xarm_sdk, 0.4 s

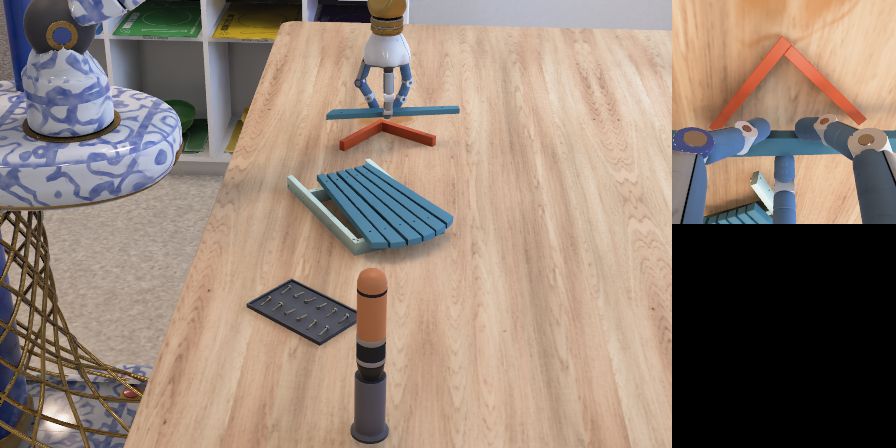R 569 296 77, 1 -1 -100, 93 -38 1, 26, tips 0 -22 146, 18 9 145, -18 11 146. Base. Camera 634 -1666 903, -7 87 -48, 100 8 0
arm.set_servo_cartesian([569.2, 295.8, 77.4, 179.4, 0.4, 67.8])
arm.set_gripper_position(154)
arm.move_thumb(0.0, -21.6, 145.6)
arm.move_index(17.7, 8.8, 145.3)
arm.move_middle(-18.3, 11.1, 146.1)
base.move(0.0, 0.0, 0.0)

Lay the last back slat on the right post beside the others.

arm.set_servo_cartesian([550.1, 205.3, 95.3, 179.9, 0.5, 95.3])
arm.set_gripper_position(65)
arm.move_thumb(0.0, -20.1, 145.1)
arm.move_index(14.8, 8.5, 144.9)
arm.move_middle(-14.5, 8.7, 144.8)
base.move(-0.1, 0.0, 0.0)
